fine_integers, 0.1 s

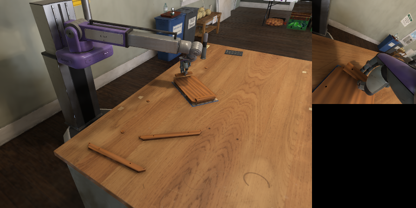R 677 303 63, 1 -1 -100, -80 60 -2, 22, tips 15 30 122, 23 67 123, 6 66 123, -8 29 65, -17 31 57. Base. Camera 1244 -839 698, -47 67 -58, 83 56 -2
67725,30302,6266,-13951,28103,-239,2165,1481,2966,12200,2323,6655,12306,650,6608,12331,-769,2925,6468,-1698,3123,5747,0,0,0

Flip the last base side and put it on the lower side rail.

67756,30465,5332,-14064,28056,-229,701,1582,3824,11931,2345,6368,12188,627,6112,12179,-792,2952,6324,-1646,3127,5832,-2,-4,3
